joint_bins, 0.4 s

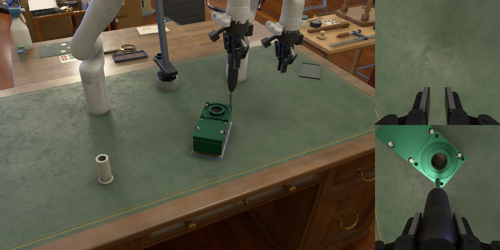R joints 43 35 -20 64 12 83 29, 385 105 287, 1 0 -100, -100 0 -1, 36. L joints -38 13 -47 114 11 58 84, 385 318 221, 0 0 -100, -99 16 0, 17. Camera 1319 -482 829, -73 32 -60, 40 91 0

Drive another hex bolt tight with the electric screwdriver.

128 128 128 132 128 124 128 76 128 128 128 128 128 128 128 52
